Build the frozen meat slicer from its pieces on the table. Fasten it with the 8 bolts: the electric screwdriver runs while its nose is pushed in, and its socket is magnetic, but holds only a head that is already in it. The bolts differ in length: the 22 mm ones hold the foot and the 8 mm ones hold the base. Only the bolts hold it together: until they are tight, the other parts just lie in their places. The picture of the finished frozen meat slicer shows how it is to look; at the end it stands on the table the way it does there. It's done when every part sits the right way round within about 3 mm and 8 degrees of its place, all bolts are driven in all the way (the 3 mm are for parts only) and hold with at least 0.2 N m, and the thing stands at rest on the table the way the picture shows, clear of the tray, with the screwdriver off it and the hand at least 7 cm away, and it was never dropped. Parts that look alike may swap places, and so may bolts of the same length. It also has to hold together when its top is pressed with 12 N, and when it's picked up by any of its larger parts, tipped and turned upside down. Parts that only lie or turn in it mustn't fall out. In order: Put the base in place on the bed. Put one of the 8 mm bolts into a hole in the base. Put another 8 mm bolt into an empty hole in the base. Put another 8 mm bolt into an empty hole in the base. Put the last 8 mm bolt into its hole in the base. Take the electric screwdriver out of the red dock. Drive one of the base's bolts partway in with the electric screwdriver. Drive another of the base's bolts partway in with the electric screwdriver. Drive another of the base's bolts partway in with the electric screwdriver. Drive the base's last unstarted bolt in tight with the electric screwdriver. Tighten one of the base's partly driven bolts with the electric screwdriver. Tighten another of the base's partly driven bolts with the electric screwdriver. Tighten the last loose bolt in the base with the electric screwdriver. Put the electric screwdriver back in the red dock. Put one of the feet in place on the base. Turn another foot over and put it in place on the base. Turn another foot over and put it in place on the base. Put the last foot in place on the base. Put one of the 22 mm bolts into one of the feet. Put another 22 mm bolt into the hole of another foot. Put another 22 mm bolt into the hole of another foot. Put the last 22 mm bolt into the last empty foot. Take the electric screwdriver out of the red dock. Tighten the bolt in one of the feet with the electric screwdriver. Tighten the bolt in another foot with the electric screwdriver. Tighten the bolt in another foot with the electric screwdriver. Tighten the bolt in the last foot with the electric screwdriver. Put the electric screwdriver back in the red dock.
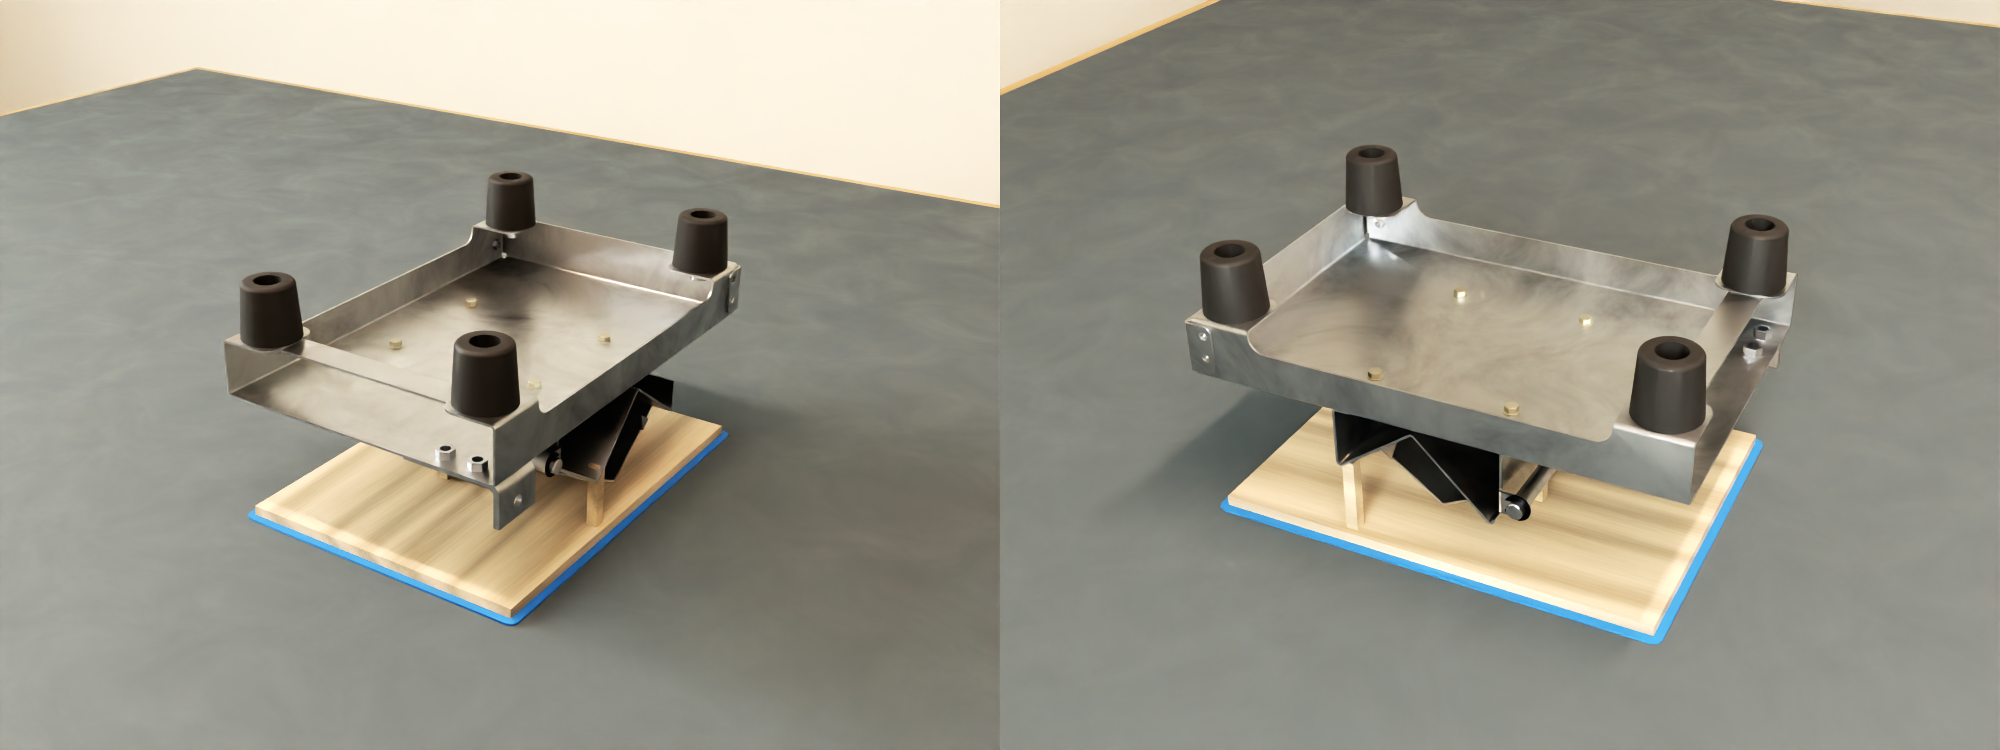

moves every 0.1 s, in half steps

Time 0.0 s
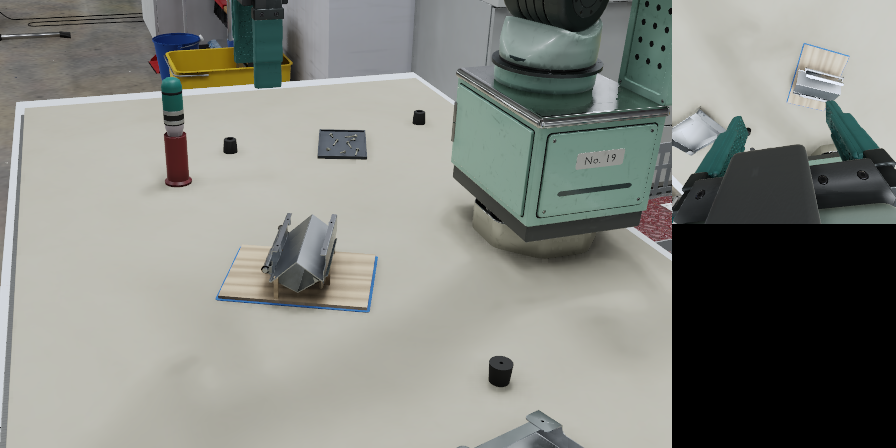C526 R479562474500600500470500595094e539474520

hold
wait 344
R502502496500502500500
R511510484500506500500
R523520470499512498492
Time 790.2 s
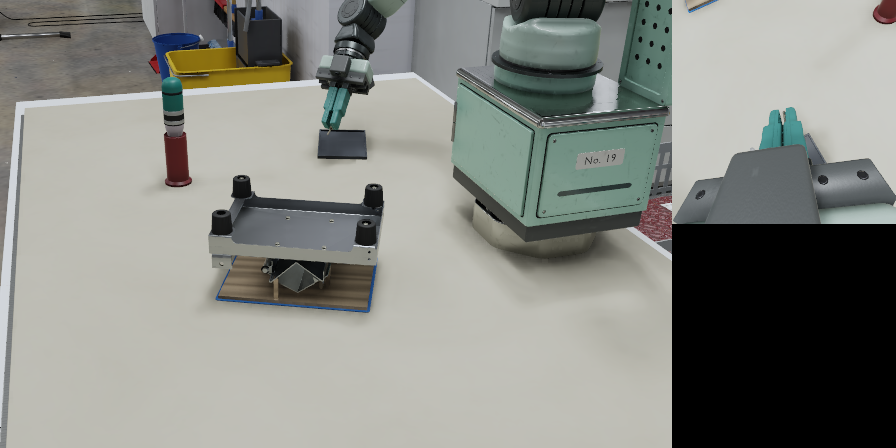C526 R499625608474572436408500538006e571525639

R453470420526516491500
R458474421524516489500
R462474416523514488500
R467476412523514488500
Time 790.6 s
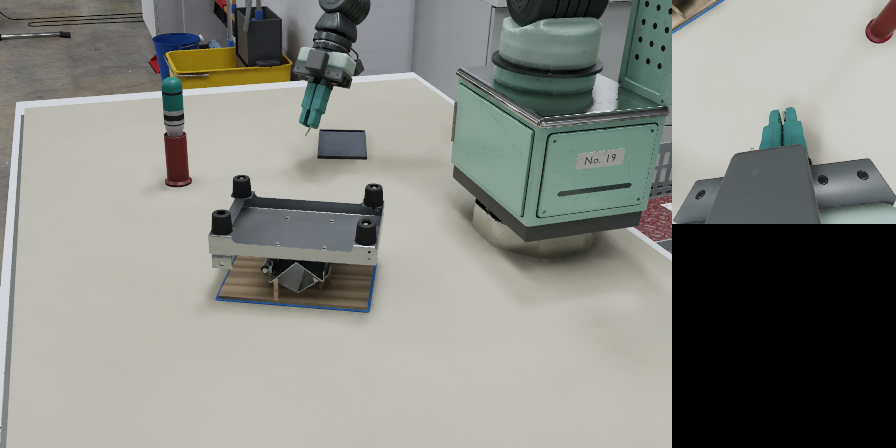C526 R489619591474585453412499548006e554505627

R471476412523514488500
R473476410523514488500
R477478410522514486500
R480480407521514484500
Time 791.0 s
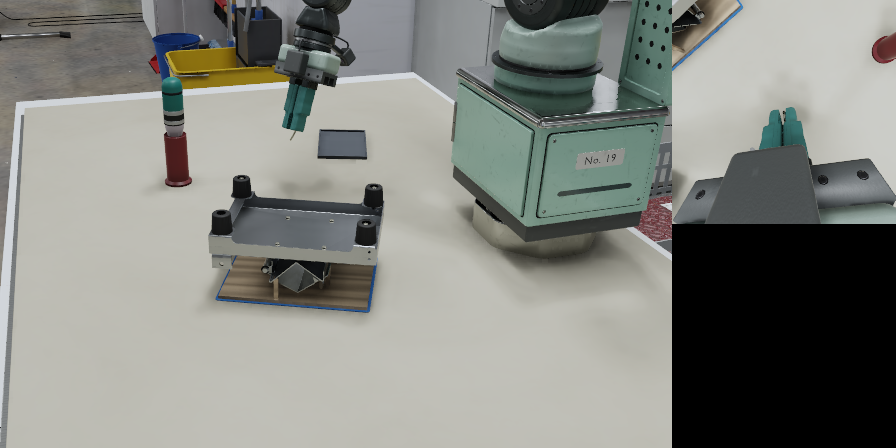C526 R484615572478593471418499557006e534489601

R481480412521514484500
R481478412519514486500
R477478410519512486500e468472347
R477480410520512483500
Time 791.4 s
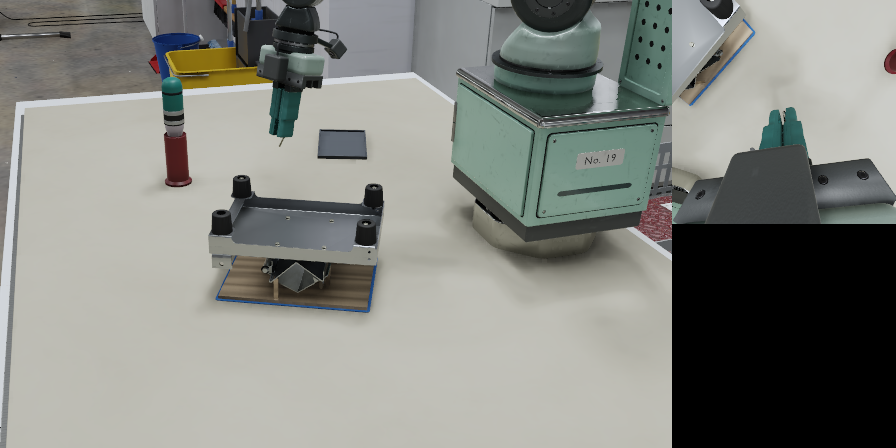C526 R480610554486598486424499565006e524480569

R473480408521514482500e482496359
R470480407521516482500
R470482410521516482500
R468482411520514480500
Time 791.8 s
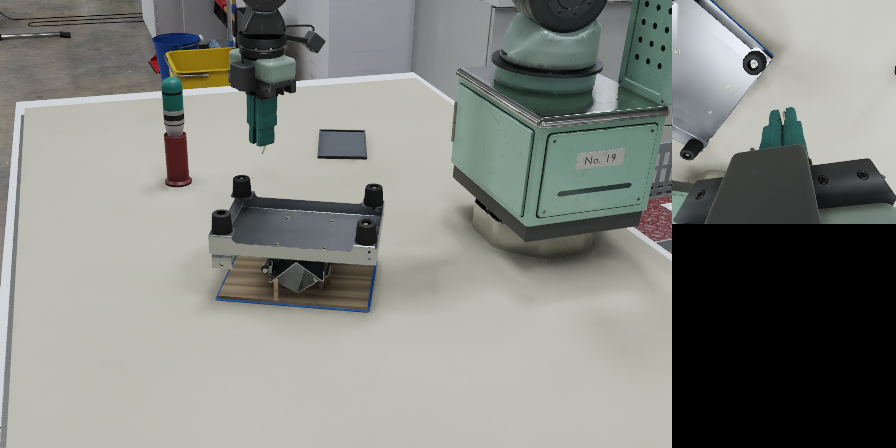C526 R474606534499600501431498573006e521481542

R467482412517514480500
R465484414517516480500
R464484412517516480500
R464486412516514478500
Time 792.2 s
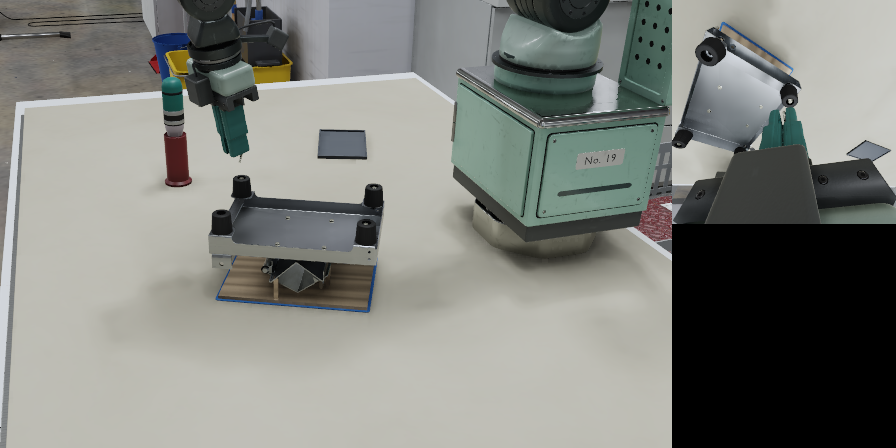C526 R466602516515598514440498580006e515490526

R464488412516514478500
R465492414516516478500
R468496417513514478500
R472500426512512479500
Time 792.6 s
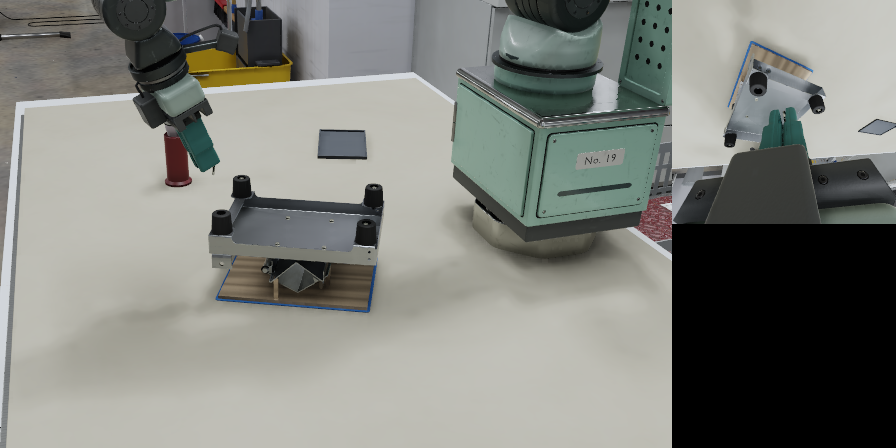C526 R459600497533592522448498586006e507510514

R486514448510510483500
R500530467506508488500
R508534487502504493500
R510528500500502497500
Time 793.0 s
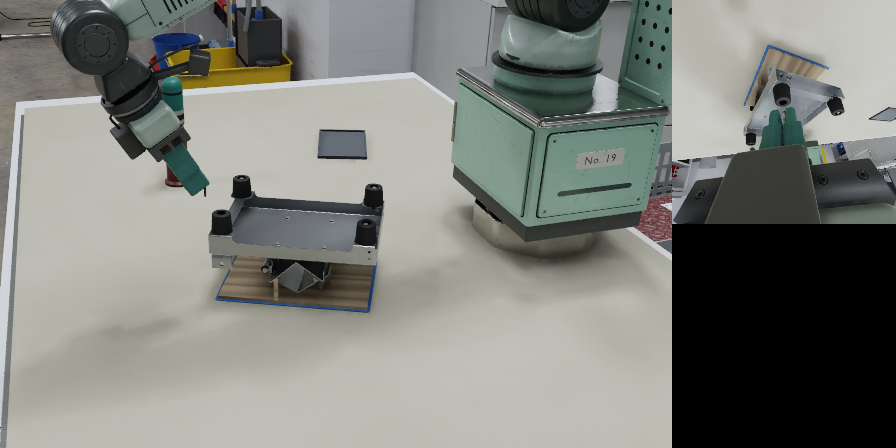C526 R458604489542587525453498588006e502527509

R508518504
hold
hold
hold
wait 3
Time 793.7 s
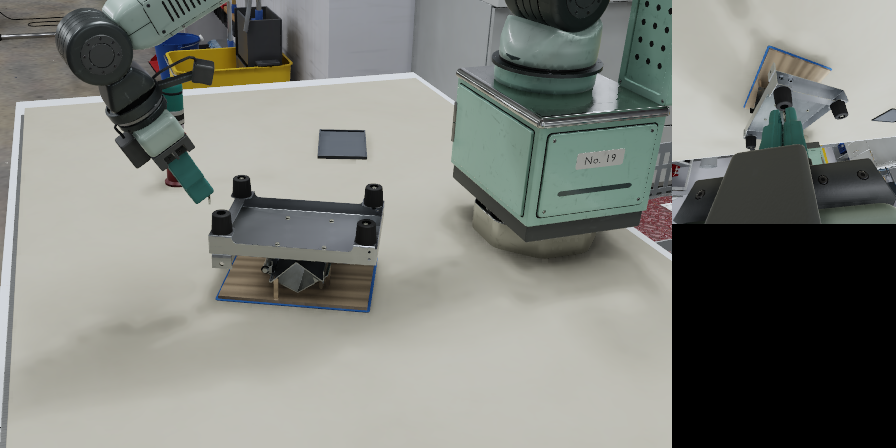C526 R459606490543587524453498588006e502527509

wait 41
R504502502
R512508506
R516514508
R516520508
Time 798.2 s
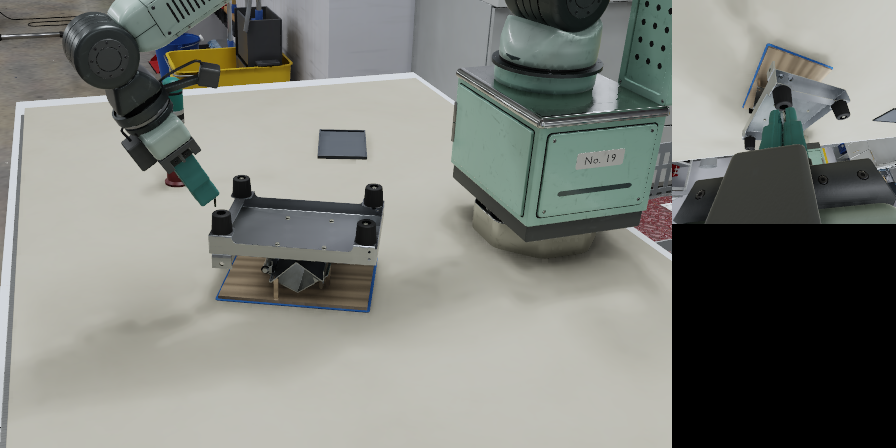C526 R461608491543587524453498588006e503524509

R511522504
R506520501
R502514499
R500506500
